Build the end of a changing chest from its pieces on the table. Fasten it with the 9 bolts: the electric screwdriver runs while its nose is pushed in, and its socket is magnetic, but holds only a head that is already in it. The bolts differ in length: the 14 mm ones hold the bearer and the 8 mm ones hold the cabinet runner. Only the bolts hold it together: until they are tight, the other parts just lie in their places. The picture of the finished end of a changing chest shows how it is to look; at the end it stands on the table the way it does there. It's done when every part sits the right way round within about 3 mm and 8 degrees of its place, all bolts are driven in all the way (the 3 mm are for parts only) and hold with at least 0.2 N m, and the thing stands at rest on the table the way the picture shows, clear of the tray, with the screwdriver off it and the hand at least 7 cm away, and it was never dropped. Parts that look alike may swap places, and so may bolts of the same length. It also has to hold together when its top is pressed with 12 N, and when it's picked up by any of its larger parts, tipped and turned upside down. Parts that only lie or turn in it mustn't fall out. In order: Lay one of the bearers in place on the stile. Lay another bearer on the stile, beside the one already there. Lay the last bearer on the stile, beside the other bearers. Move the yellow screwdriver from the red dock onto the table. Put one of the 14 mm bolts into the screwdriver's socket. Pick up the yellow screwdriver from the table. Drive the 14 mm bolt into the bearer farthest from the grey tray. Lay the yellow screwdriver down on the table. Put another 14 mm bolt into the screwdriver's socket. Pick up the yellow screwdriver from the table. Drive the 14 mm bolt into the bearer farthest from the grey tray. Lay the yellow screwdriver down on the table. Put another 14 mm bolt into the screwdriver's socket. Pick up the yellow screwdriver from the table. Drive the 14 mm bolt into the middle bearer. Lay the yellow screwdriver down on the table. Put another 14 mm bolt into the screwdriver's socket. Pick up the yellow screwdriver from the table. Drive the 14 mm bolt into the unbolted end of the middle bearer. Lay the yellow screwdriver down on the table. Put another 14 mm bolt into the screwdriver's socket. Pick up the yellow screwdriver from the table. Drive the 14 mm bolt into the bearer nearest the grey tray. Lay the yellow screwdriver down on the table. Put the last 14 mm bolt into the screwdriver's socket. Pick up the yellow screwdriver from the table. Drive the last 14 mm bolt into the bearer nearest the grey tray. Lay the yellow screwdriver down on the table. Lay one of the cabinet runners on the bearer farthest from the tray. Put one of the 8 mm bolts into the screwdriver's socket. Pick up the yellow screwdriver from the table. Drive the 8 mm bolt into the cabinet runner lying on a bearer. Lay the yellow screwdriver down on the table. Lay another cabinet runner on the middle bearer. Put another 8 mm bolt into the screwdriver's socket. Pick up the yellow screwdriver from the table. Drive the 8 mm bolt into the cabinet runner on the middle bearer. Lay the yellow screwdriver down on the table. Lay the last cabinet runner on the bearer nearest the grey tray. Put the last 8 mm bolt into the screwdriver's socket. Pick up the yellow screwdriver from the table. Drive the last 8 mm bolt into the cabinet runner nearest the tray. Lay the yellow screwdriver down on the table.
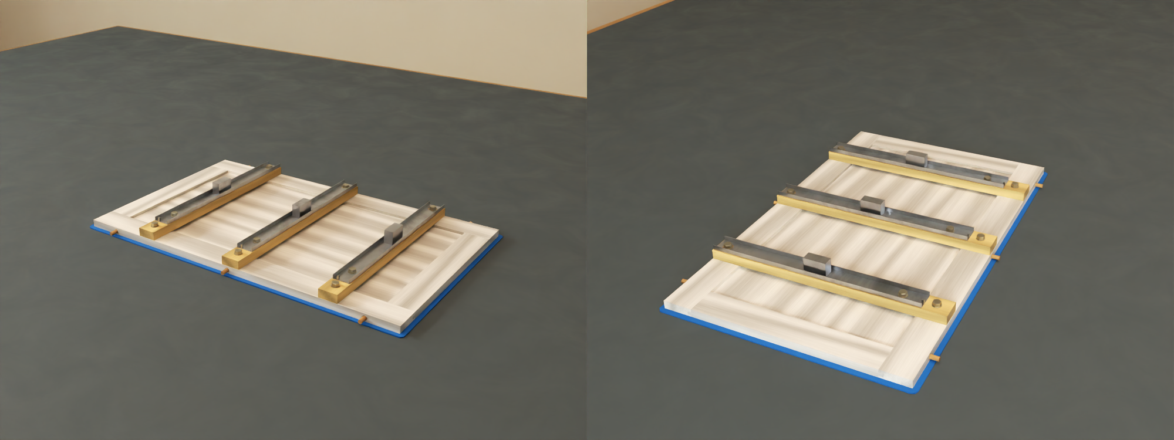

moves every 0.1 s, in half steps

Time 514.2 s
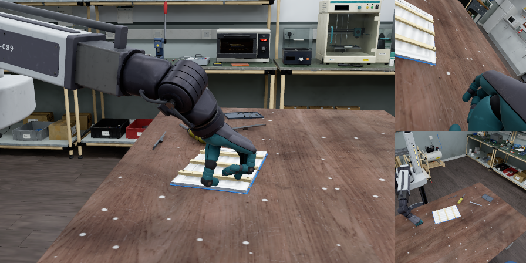C515 R511578446499600497582502557020t516520606i517573606m506536587r491532578l481533571e469522436

R513502590500486500500t501511498i501491499
R510504590500488500500t501511499i501490499
R507504591500488500500t501509500i501495500
R508504594500488500500i500496500
R508504594498488499500t500495499i500498499m500500499l501500499
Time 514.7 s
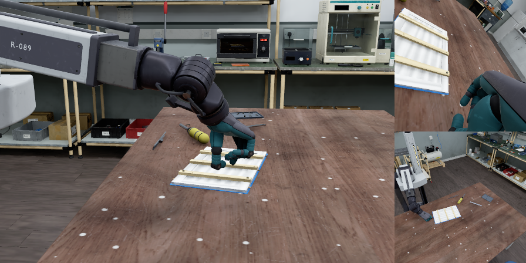C515 R514578468499600495575504566002t518533604i518564605m506536587r491532578l481533571e472523456

R508506594498488499500t500497499i501495498m500499496r500499497l502499497
R507506596500486500500t500501497i501492496m500498496r500499496l502499496
R505504595500486500500t500504498i501493497m500498496r500499496l502499496
R505502592500488500500t501505498m501498496r500499496l502499496
R504502594500488500500t500502501i499505503m500501503r500501503l500501502
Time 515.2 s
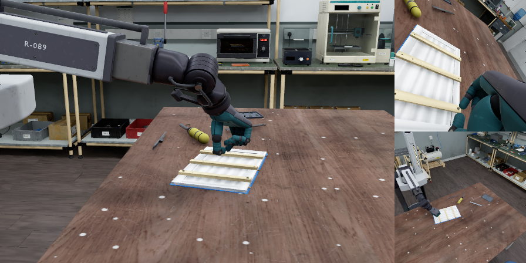C515 R515579494500600493567505574000t518533602i520556601m506534582r491530574l483531566e475523476

R504502594500488500500i499506503m500501503r500501503l499501504
R501502595500488500500t499500502
R501504595500488500500m500501503r500500501
R501504595500488500500m500501502l500501502
R499504594500488500500
